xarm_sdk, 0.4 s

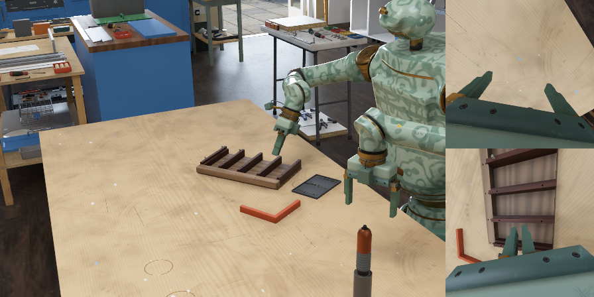R 481 -231 840, 40 1 -92, -61 -75 -27, 10. L 472 330 902, 0 0 -100, -50 86 0, 110. Base. Camera 1199 1435 1598, -28 -88 -38, -94 32 -6
right.set_servo_cartesian([481.2, -231.1, 840.2, -163.5, -16.8, -44.0])
right.set_gripper_position(73)
left.set_servo_cartesian([471.7, 329.6, 901.9, 179.8, 0.0, -149.7])
left.set_gripper_position(848)
base.move(0.0, 0.0, 0.0)

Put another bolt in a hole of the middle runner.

right.set_servo_cartesian([443.2, -150.4, 835.3, -167.9, 9.6, -51.3])
right.set_gripper_position(75)
left.set_servo_cartesian([471.5, 329.7, 902.0, 179.9, 0.0, -149.7])
left.set_gripper_position(850)
base.move(0.0, -0.2, 0.0)
